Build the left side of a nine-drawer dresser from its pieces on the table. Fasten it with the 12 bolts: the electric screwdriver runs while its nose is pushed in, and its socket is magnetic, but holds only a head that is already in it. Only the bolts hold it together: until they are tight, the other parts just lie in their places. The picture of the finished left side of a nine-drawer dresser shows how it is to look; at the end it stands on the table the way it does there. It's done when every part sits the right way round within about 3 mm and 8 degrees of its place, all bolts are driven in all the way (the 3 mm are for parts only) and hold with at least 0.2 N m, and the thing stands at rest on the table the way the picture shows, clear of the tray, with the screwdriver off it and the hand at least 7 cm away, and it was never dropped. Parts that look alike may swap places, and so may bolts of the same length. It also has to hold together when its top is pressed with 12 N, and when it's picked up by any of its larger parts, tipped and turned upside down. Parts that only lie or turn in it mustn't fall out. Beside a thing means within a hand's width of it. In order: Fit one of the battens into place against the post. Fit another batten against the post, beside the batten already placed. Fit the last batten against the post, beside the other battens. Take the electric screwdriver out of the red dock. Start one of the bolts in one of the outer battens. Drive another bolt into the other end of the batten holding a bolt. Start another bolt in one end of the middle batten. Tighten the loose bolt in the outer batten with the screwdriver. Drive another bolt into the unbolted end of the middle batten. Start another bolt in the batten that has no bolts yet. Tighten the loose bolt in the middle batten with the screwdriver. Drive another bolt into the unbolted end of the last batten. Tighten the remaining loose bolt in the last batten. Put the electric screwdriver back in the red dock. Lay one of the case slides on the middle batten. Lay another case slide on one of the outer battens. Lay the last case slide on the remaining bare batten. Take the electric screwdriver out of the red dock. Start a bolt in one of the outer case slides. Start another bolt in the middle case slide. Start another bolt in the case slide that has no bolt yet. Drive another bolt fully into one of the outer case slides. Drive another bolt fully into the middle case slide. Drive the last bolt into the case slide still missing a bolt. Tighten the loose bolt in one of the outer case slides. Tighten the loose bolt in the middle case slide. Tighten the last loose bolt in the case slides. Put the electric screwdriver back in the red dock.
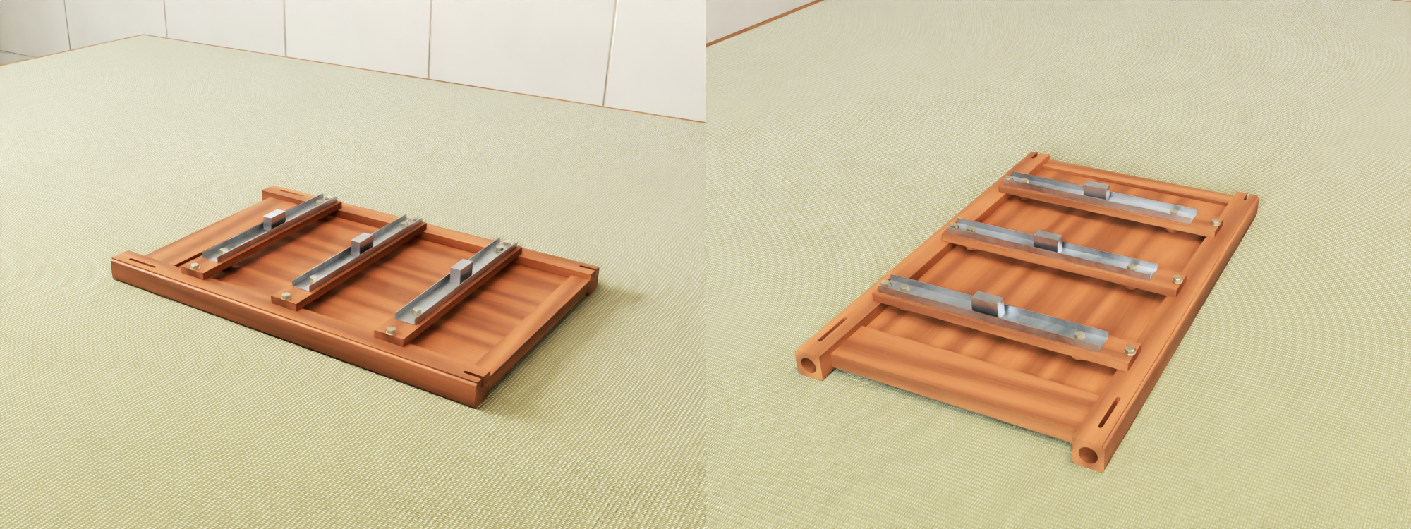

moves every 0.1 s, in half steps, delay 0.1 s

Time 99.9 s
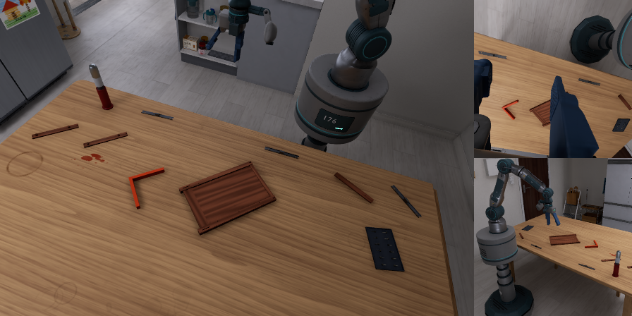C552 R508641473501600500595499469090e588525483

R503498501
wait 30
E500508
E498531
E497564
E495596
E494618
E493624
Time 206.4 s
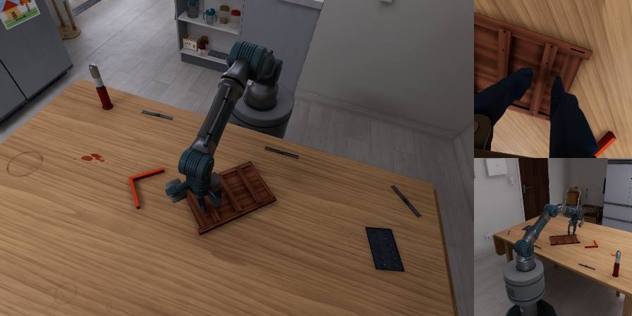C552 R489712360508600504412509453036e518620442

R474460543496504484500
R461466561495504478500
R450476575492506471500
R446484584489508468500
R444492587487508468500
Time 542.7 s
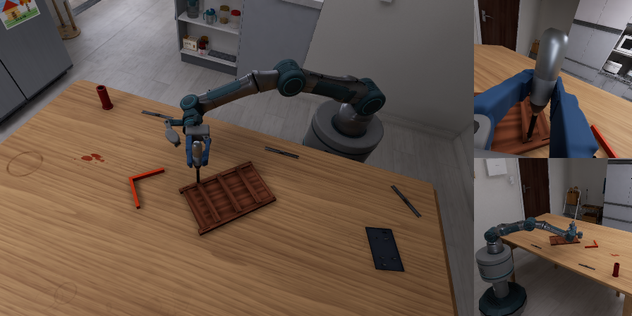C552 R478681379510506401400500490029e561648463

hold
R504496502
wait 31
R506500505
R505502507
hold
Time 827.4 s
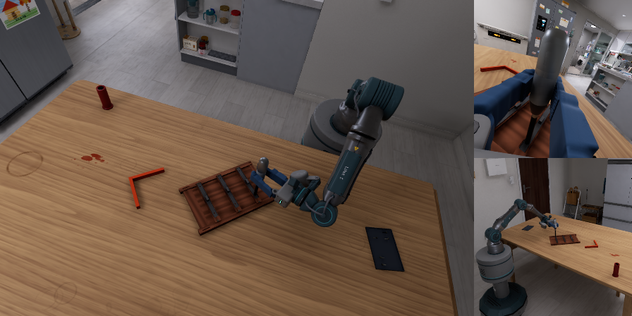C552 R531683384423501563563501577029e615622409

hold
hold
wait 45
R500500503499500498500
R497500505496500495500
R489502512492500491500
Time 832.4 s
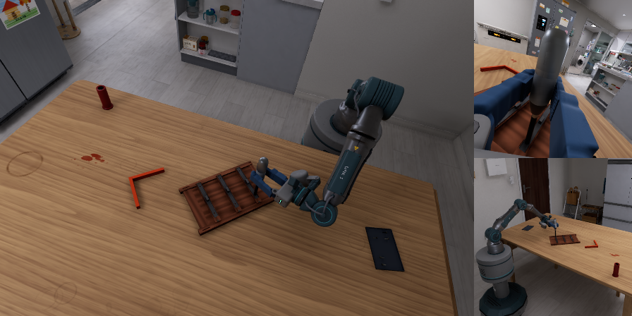C552 R531683384423503563564500577029e615622409

R483504517487500485500
R475508523482500478500
R471512524478500474500
R470514527477500472500
R473518527477500472500
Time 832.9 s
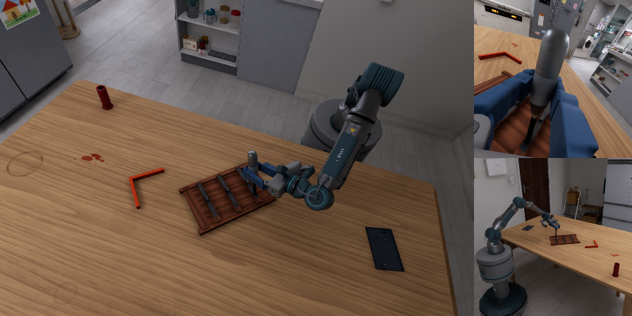C552 R525686389426527561564500577029e614615416

R475512526480500475500
R478502521483498480500
R492486509488496489500
R511472494495494497500
R536466474502488506500
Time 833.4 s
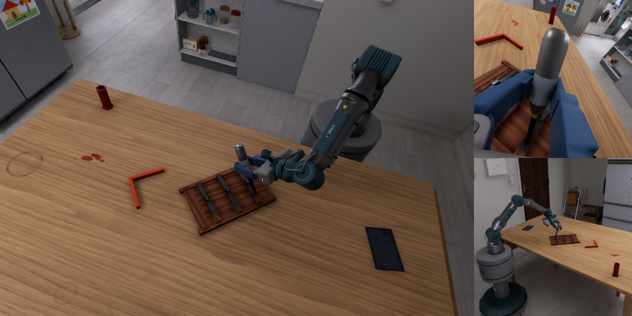C552 R519687393432550554562500578029e611608425

R557466456505480513500
R574472442505476516500
R582478439506474515500
R587482439506472517500
R589482439505470518500
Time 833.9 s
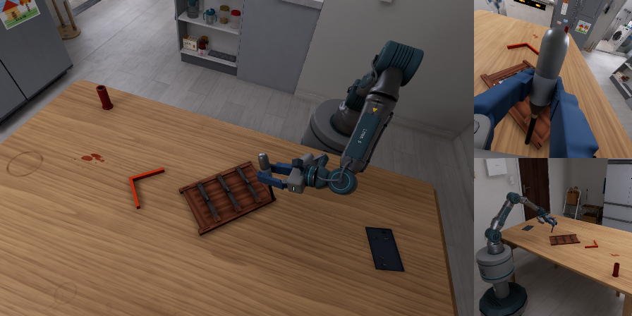C552 R537681380417538540544503590029e623602425

R589484436503468516500
R587486435502468514500
R591488433503468514500
R594488437502466514500
R597488439501466514500
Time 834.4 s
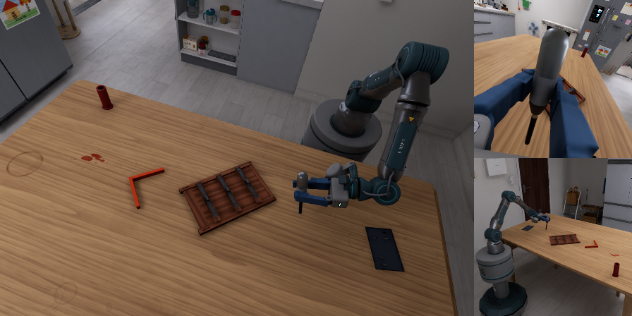C552 R561678361404523514515504599029e638600422

R596486440500466512500
R595490440499464512500
R596492441498462512500
R594494439498462512500
R593492439499462510500
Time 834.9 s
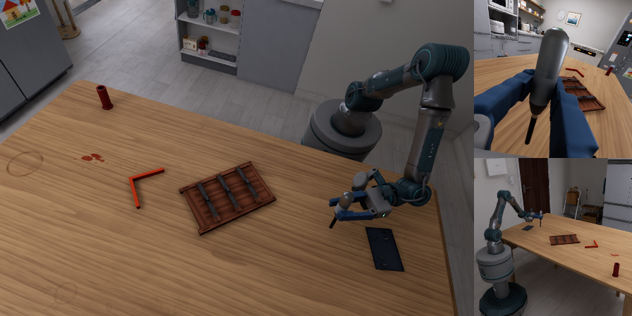C552 R587676345403511480481504598029e651598422

R592492439499460508500
R592490439498458508500
R594492437499458508500
R595494437499458506500
R593496439499458506500
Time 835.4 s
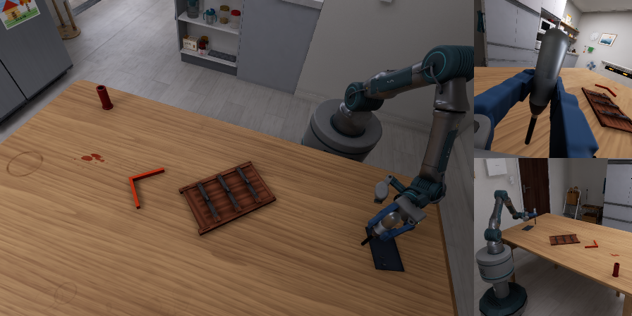C552 R613674327416503446446501584029e660599422

R589498446499460504500
R571510457499468502500
R550522470499476501500
R526534484499486501500
R507538496500494500500
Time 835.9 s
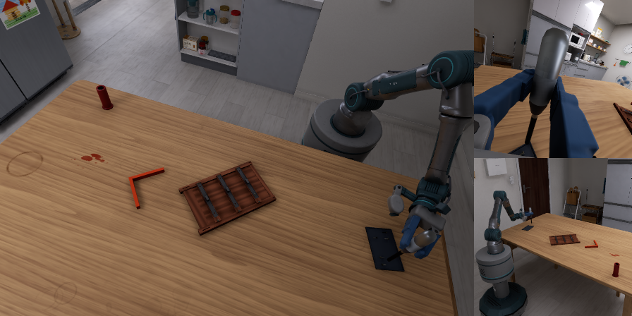C552 R633678315435500424424500565029e665601420

R498530501
R497518503
R497508503
hold
hold
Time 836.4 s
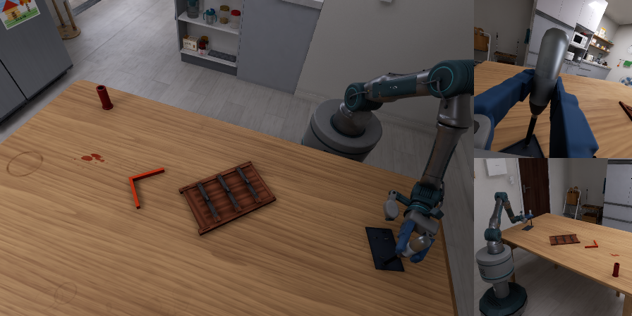C552 R633685315436500423423500564029e666605416

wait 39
R500500503
R500504503
R498506504
R498506504
R497506503
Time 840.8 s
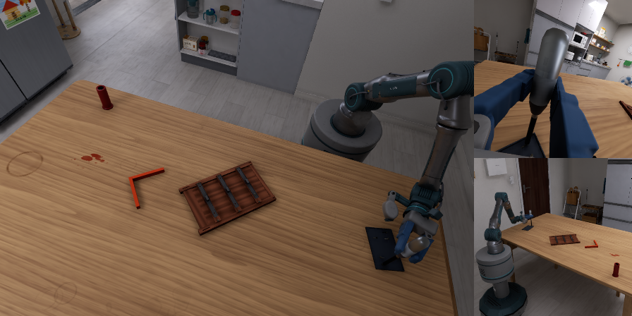C552 R633686315436500423423500564029e666606415

R497504503
R500500503500502500500
R501500504500504500500
R507500505500514500500
R512498505500526500500
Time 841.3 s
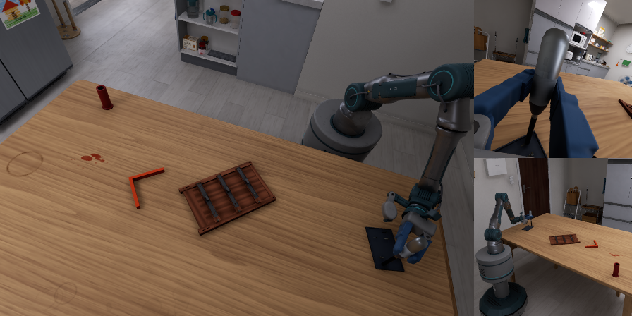C552 R633688315435500424424500565029e667607414

R519498507500534500500
R521498510499538499500
R522496511498540499500
R523496512500540500500
R526496511500540500500
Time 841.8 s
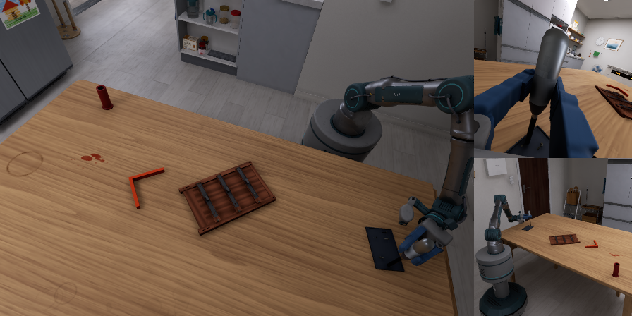C552 R638688317415500447447500585029e676614409

R526496511498540499500
R524498510498540499500
R522498510500538500500
R520498509500532500500
R515498509500524500500
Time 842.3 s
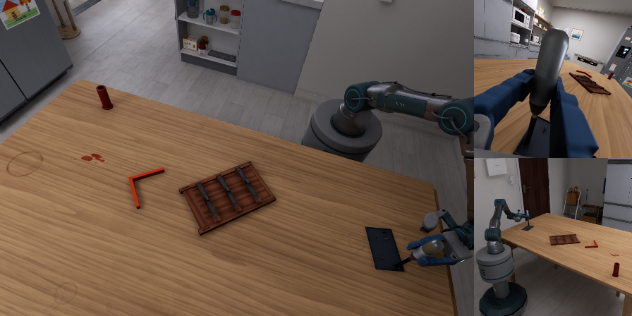C552 R645688319402501482482500598029e684628401

R509498507500514500500
R504498504500508500500
R502496502
R500494502
R498484504498500500500
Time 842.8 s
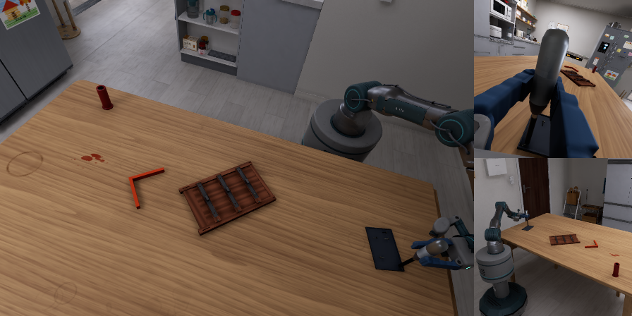C552 R648688320400501496496499600029e685635398

R496472504
R486470509495502490500
R473476517489504477500
R459490529481506466500
R451510538477510457500
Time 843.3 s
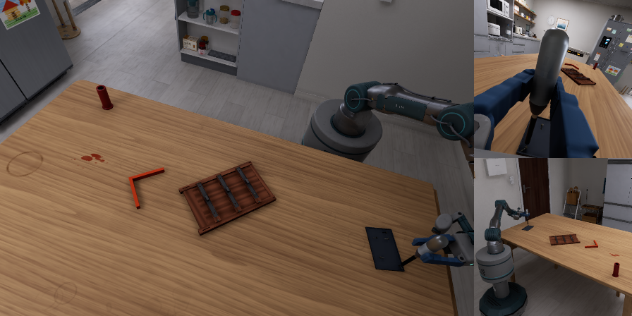C552 R645683322400508497497504600029e683628401

R452522543474514454500
R458526543470518454500
R465530545470520456500
R472534546471520457500
R479538548471522460500
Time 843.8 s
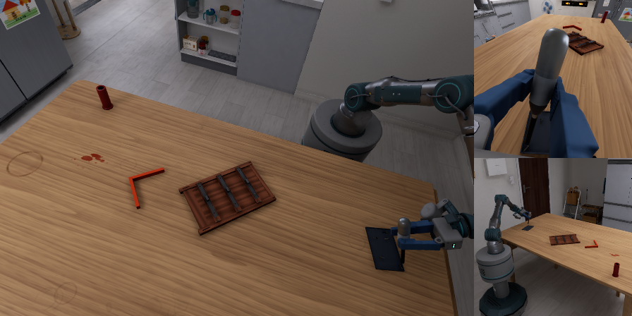C552 R634690332411546503517527595029e672611411

R487540547471526462500
R495542540474524468500
R499544530478520473500
R502538518487512482500
R502528506
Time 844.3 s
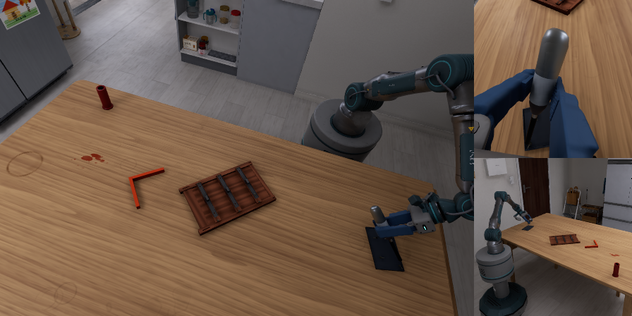C552 R630702343431572504546539580029e664602419

R501516502
hold
hold
hold
hold
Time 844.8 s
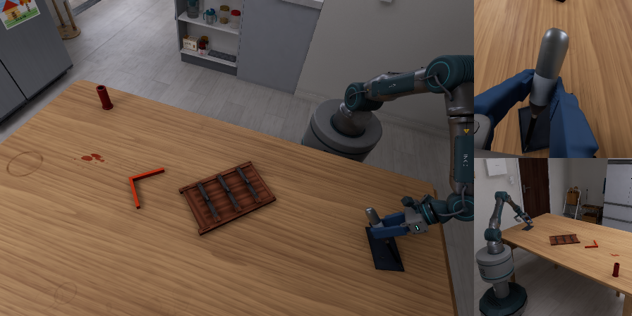C552 R631707343433575504548539578029e663603418

hold
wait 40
R506498501502504496500
R512500499508510490500
R512506499511512487500
R510512500509510488500
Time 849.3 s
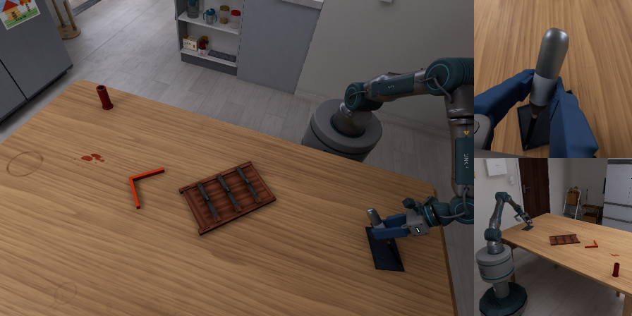C552 R633707343437577510554534577029e663604416

R507510500
R504506499500502497500
R503502500
R502500499
R503498497
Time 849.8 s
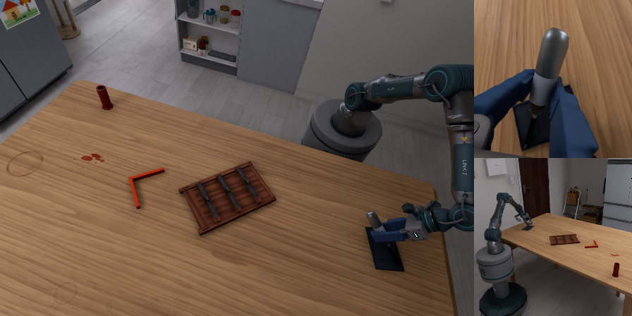C552 R634710343441580515558529576029e662607413

R503496497
R502496499501500502500
hold
R504504505496504498500
R509512511491512492500
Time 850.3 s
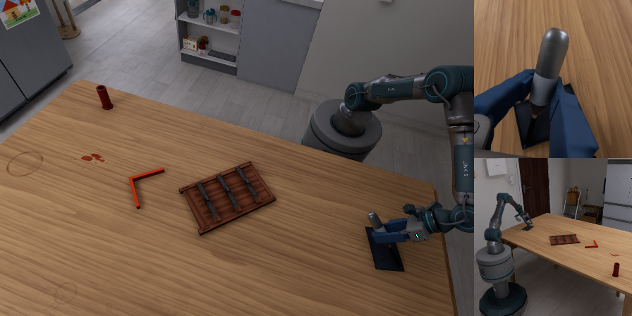C552 R635710342441580515558529576029e663608412

R513516515488516489500
R513518515486516491500
R514518515486516491500
R514516514487516490500
R512510511497516486500
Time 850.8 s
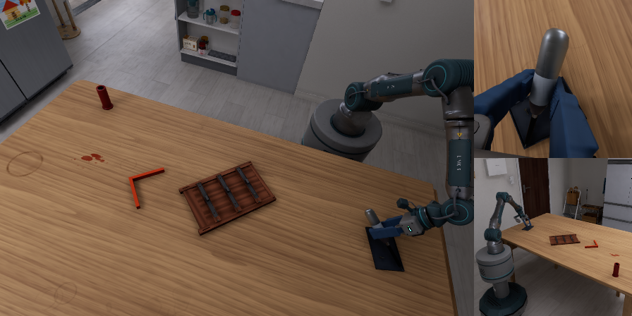C552 R638715346451586512571532563029e661605415

R510502507509514478500
R507498504515512473500
R507498503514512473500
R508496506515512474500
R509494504514512473500
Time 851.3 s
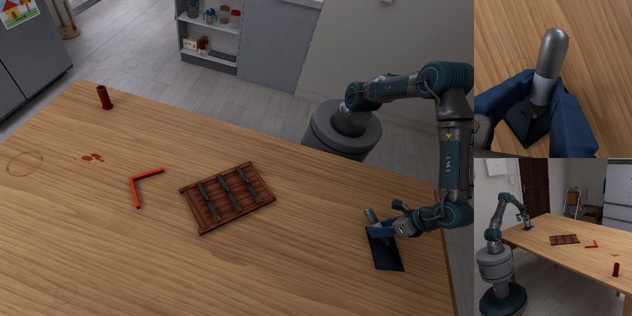C552 R640716347472593524582511555029e657606413

R508494503516512472500
R507494504515512472500
R507494504515512474500
R507492504516512475500
R505494503516512472500
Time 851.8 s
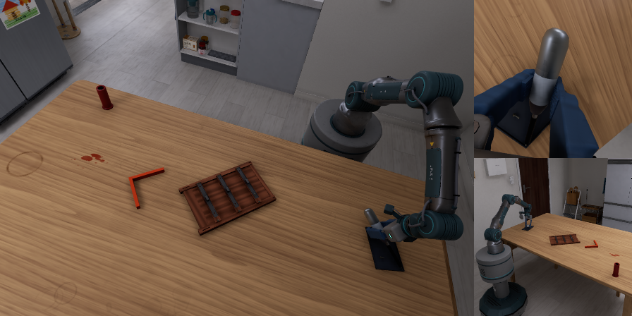C552 R642715348499592539587482545029e650611408

R505494504517512473500
R505494504516512474500
R507494505517512474500
R505492504518512475500
R504490501517512474500
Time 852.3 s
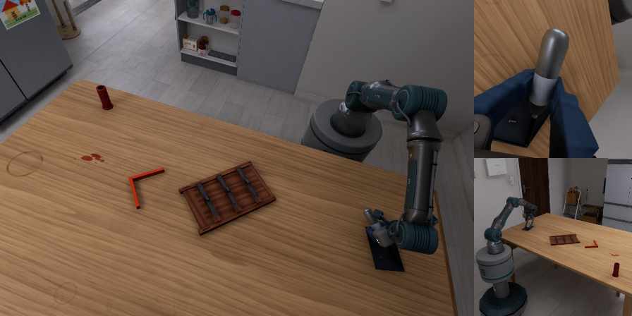C552 R644714348527583550583454531029e641620402

R504494501512508481500
R502500501503504490500
hold
hold
hold
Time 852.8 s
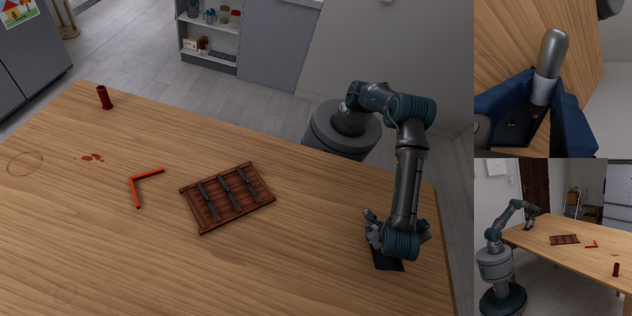C552 R645714348539575553578443525029e637626399

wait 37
R500496500
R499492502
R497482505499500502500
R491462510
R479446515499498504500
R460440521501496511500
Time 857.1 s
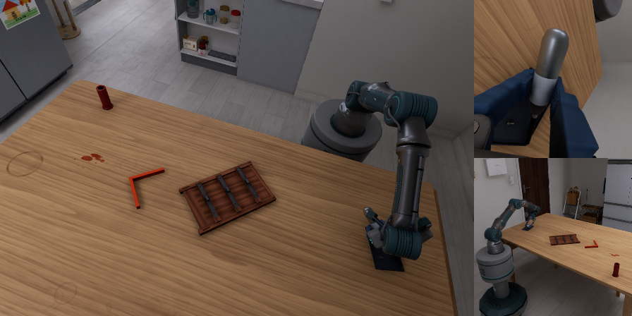C552 R644710349538576553579443524029e637623401

R438446523504492516500
R419460523504488522500
R405472524505486524500
R398476528508484528500
R395476527509484529500
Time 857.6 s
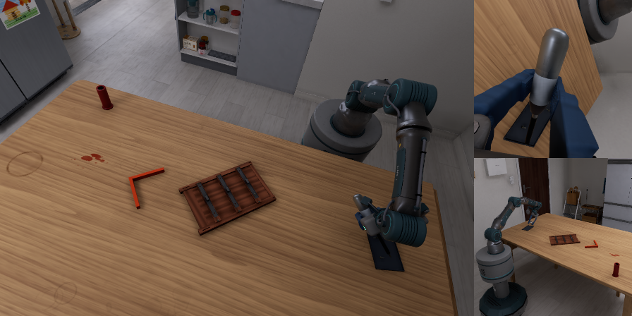C552 R626698354522579558584455529029e634618405

R396474525508482529500
R395476524509482530500
R395474524509482528500
R398472520511482527500
R401470519512482529500
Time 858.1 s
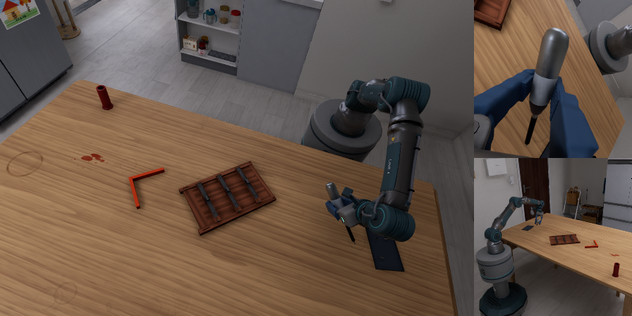C552 R598693361493576565588474539029e630618407

R402472518513482527500
R404472519513482526500
R403472521514484527500
R403474519516482527500
R405474517516482527500
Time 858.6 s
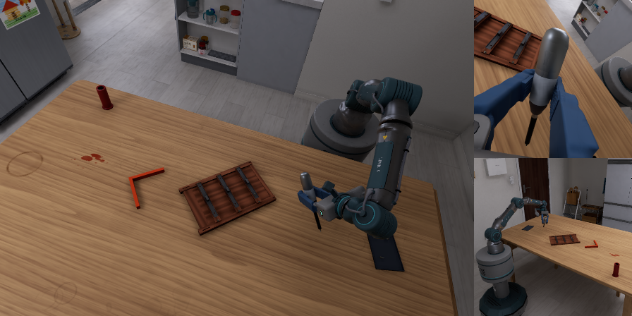C552 R571686366467563570586489550029e625619407

R408474515516482526500
R412476514517482524500
R413476513518482526500
R415476512519482525500
R416476512520484523500
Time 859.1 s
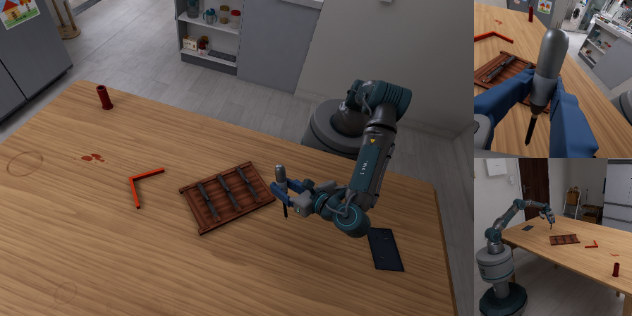C552 R546680370444541572578499562029e619623406

R417480512520484522500
R417482510520484523500
R421486509521484522500
R428494506519484521500
R439502504517486517500
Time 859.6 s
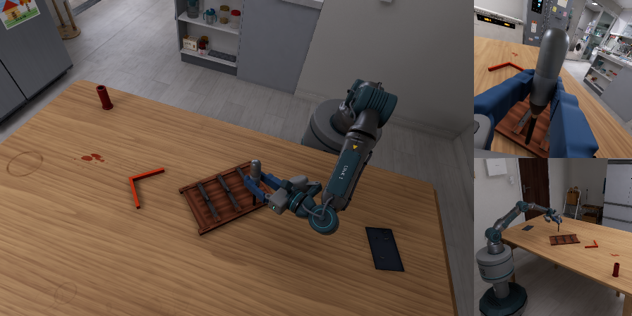C552 R524675373429515568569502572029e612628406

R457512505512490513500
R476516503508494509500
R491516502
R498508501
R501502502
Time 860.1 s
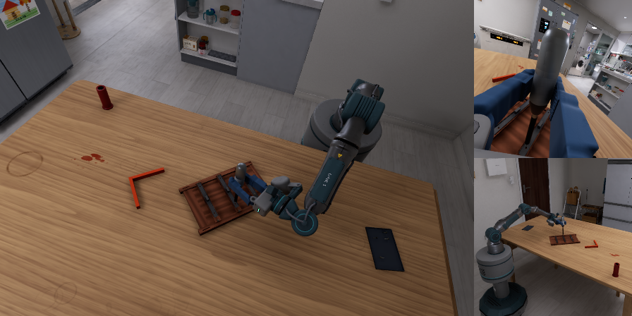C552 R513679373423501564564501577029e607635405

hold
hold
hold
hold
hold
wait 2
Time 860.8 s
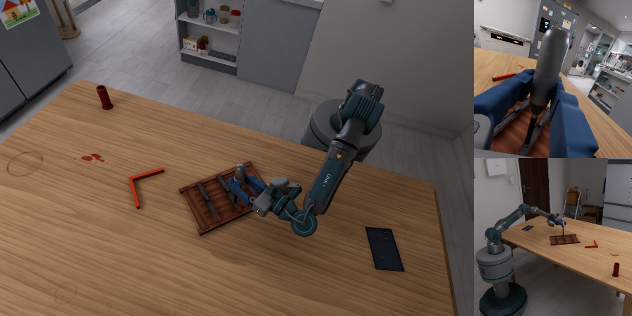C552 R513679373423501564564501577029e607635405

hold
hold
hold
hold
hold
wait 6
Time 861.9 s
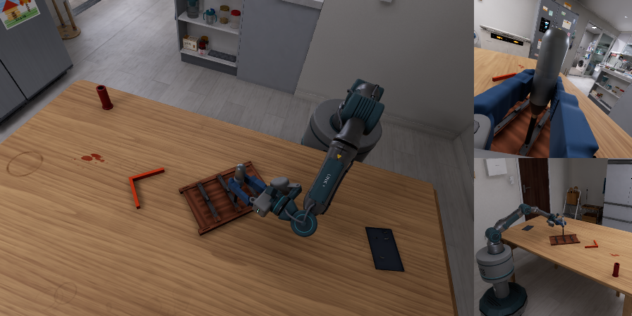C552 R513679373423501564564501577029e607635405

hold
hold
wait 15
R504496502
R505498503
R504500505
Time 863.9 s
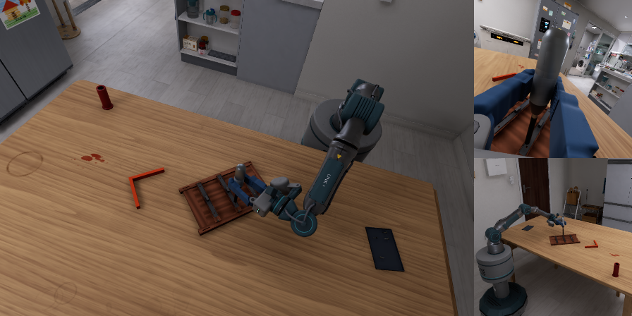C552 R513680373423501564564501577029e607635405

R503500503
hold
R504498502
R504498502
R503498503
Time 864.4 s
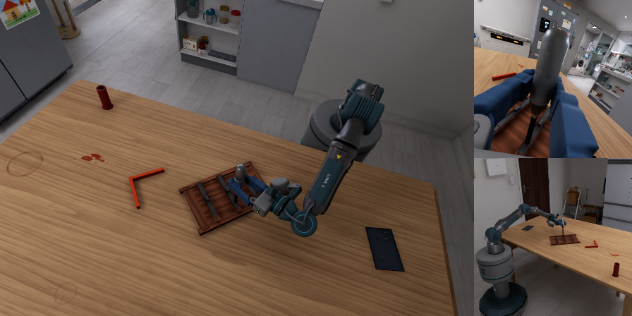C552 R513680374423501564564501577029e607635405

R501498502
R501498502
hold
hold
R501498502
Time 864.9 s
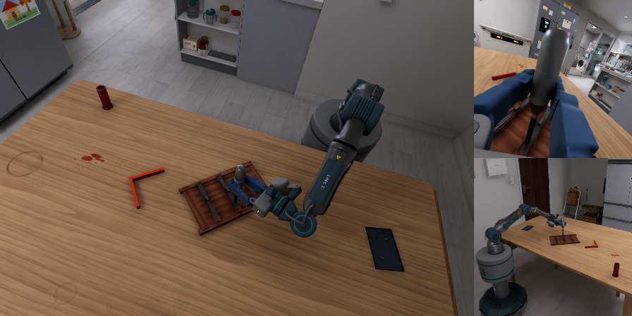C552 R513681374423501564564501577029e606635405

hold
R501500502
R504496502
R504496502
hold
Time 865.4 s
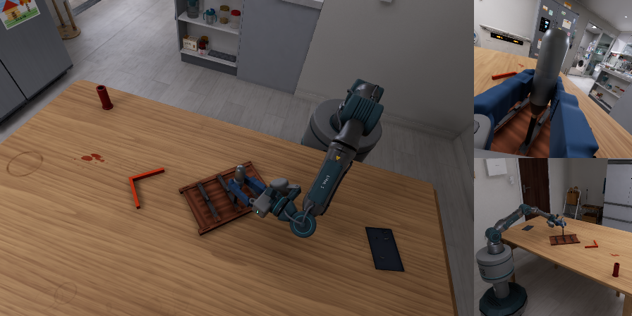C552 R513682374423501564564501577029e606636405

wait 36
R503498500
R503500500
hold
R503498503
hold
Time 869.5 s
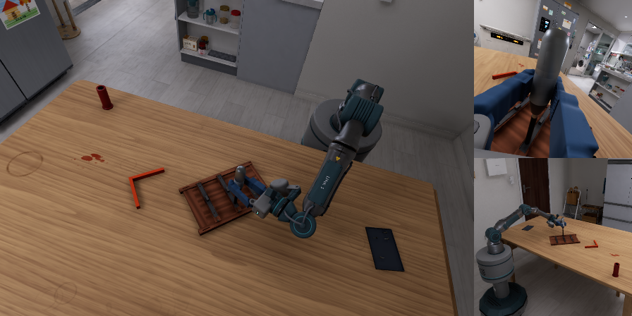C552 R513682374423501564564501577029e606636405

hold
R503496500
R503498500
hold
hold
R501498502
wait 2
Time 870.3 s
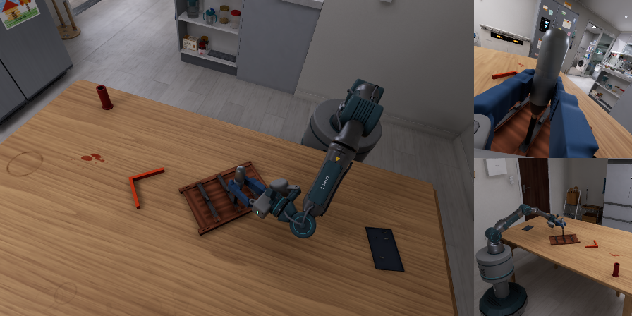C552 R513683374423501564564501577029e606636405

hold
hold
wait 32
R503500503
hold
R503502500
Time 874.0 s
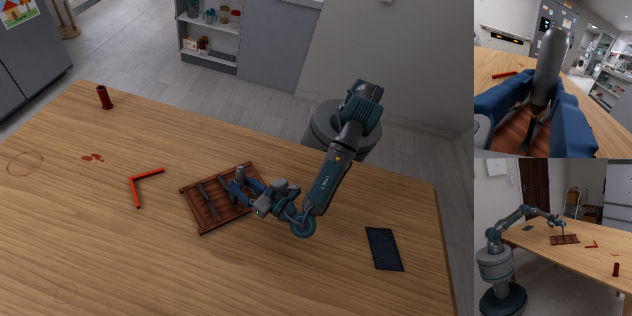C552 R513683374423501564564501577029e606636405

hold
R503504500
hold
hold
R501502502
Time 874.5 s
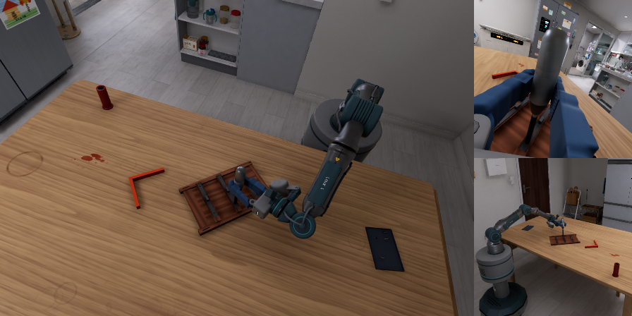C552 R513683374423501564564501577029e606637404

hold
hold
R501502502
hold
hold
